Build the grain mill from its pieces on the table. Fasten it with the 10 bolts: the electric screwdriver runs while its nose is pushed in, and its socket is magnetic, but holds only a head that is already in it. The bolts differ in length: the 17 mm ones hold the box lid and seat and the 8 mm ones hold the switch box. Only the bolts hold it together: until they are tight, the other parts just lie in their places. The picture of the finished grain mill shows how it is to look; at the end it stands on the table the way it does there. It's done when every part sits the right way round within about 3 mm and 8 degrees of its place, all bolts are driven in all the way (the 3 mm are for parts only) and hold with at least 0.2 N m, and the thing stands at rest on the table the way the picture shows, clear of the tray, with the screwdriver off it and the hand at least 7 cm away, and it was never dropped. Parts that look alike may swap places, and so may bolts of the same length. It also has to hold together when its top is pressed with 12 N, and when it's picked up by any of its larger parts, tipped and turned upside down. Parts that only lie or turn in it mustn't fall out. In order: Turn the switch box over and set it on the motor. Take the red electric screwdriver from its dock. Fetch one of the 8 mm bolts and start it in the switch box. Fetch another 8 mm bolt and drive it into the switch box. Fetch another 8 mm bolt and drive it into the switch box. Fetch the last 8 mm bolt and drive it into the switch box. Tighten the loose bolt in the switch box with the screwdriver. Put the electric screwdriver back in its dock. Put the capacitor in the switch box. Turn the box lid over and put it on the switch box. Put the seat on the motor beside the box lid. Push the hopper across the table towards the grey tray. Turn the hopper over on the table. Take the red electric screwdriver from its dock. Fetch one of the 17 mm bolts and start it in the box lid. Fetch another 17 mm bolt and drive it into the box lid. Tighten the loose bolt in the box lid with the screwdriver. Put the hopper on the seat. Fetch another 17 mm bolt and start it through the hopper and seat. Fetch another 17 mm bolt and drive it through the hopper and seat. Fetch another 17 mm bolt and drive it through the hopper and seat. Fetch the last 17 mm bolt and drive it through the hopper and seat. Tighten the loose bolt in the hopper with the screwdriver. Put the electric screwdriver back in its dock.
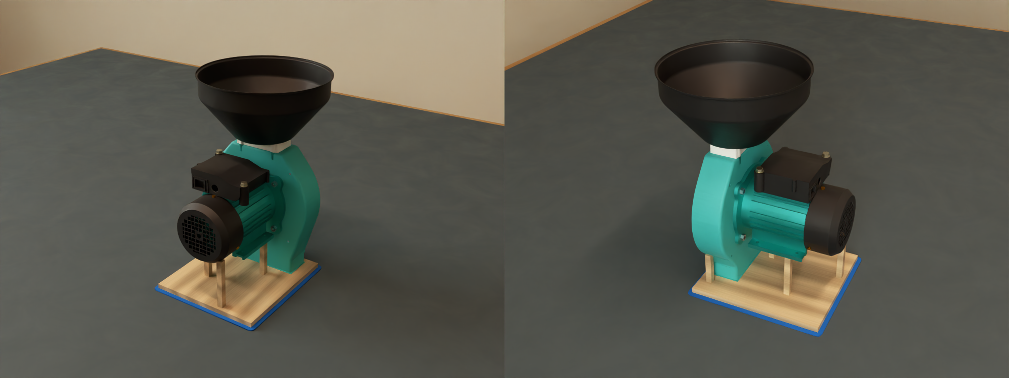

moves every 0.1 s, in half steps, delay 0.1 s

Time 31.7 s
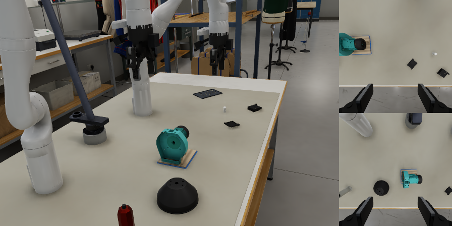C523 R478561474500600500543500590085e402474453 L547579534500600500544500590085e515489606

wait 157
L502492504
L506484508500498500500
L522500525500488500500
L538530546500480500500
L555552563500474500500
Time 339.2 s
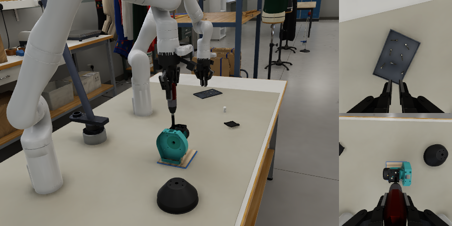C523 R498586496500600499459499409030e439487449 L544629657500600500579500439014e508488628

L505502496500454500500
L506508495500446500500
L505510498500444500500
L507512497500442500500
L506512495500442500500
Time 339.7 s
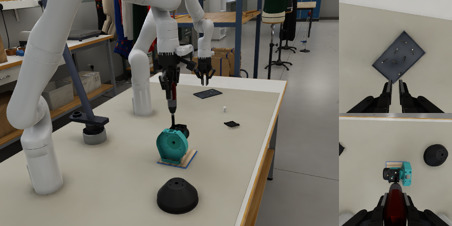C523 R498586496500600499459499409030e439487449 L545629656500600500597500475014e510488623

L506512495500442500500
L505510496500442500500
L505510496500444500500
L505512496500448500500
L505520496500456500500
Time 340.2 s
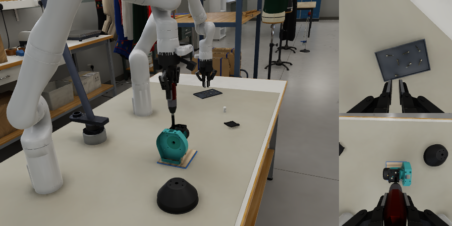C523 R498586496500600499459499409030e439487449 L548631655500600500596500528014e516491618

L505526498500468500500
L503526501500482500500
L500522500
L498512501
L498504501500500500500
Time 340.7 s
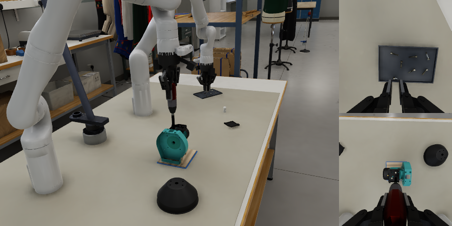C523 R498586496500600499459500409030e439487449 L549637654500600500586500551014e522495617

hold
hold
L500500500
hold
hold
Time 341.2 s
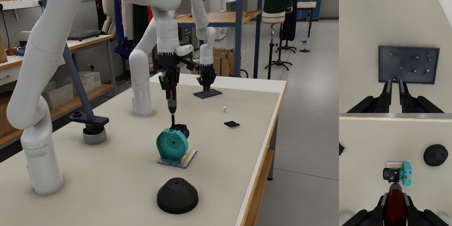C523 R498586496500600499459499409030e439487449 L549638654500600500586500551014e522495618

hold
hold
hold
hold
hold
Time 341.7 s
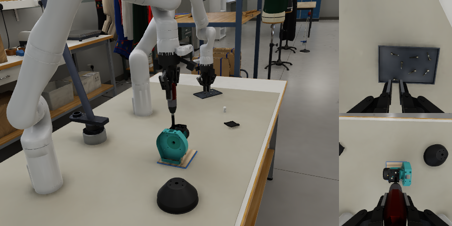C523 R498586496500600499459499409030e439487449 L549638654500600500586500551014e522495618

hold
hold
hold
hold
hold
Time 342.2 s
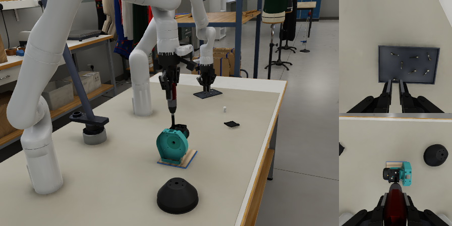C523 R498586496500600499459499409030e439487449 L549638654500600500586500551014e522495618

hold
hold
hold
hold
hold
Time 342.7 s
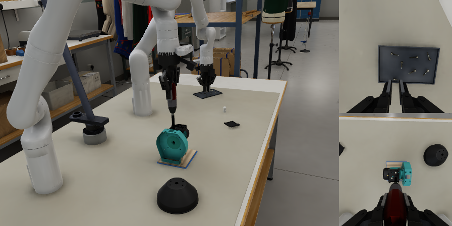C523 R498586496500600499459499409030e439487449 L549638654500600500586500551014e522495618

hold
hold
hold
hold
hold
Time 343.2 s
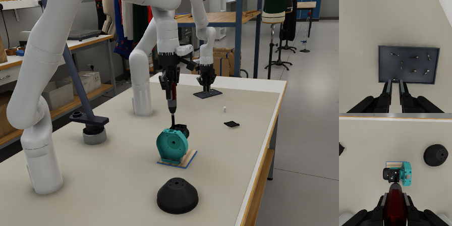C523 R498586496500600499459499409030e439487449 L549638654500600500586500551014e522495618

hold
hold
hold
hold
hold
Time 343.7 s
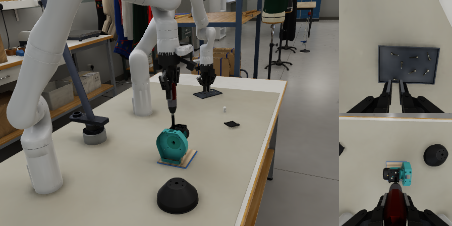C523 R498586496500600499459499409030e439487449 L549638654500600500586500551014e522495618

hold
hold
hold
hold
L500490500500502500500
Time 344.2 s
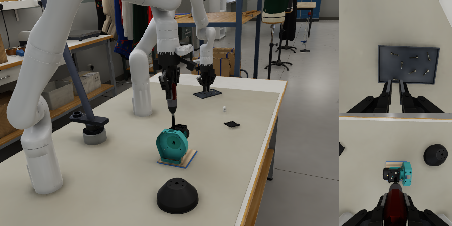C523 R498586496500600499459499409030e439487449 L549638654500600500586500551014e522495618

L500480500500508500500
L501476502500524500500
L496484502500544500500
L495490504500556500500
L493492503500560500500
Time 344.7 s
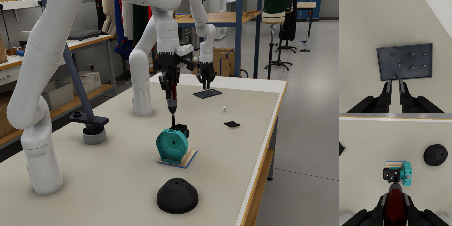C523 R498586496500600499459499409030e439487449 L548634655500600500594500535014e518492618

L493492503500560500500
L493492503500560500500
L494494505500560500500
L494492505500560500500
L494492505500558500500
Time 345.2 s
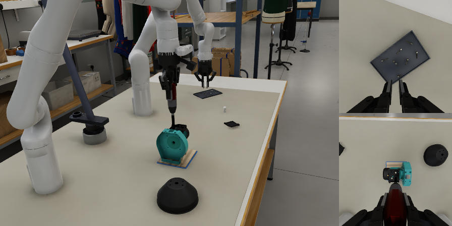C523 R498586496500600499459500409030e439487449 L546632656500600500598500480014e513490624

L495492504500554500500
L495496504500544500500
L496498502500530500500
L498498501500516500500
L500498500500506500500
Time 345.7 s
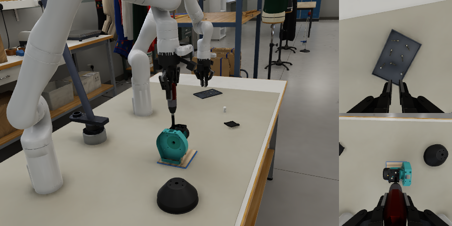C523 R498586496500600499459500409030e439487449 L544630657500600500580500440014e509488628

L500500500
hold
hold
hold
hold
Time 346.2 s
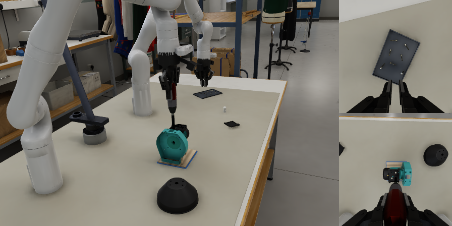C523 R498586496500600499459499409030e439487449 L544630657500600500579500438014e509488628

hold
hold
hold
hold
hold
